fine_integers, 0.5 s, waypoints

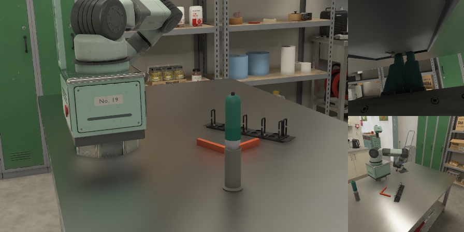R 83 451 22, 24 79 -56, -96 29 1, 6. Camera -203 -1332 449, 29 92 -26, 95 -31 -3
8337,45091,2242,-13468,18193,7187,583

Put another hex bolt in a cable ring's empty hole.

25652,38370,4003,-16935,18249,4196,0
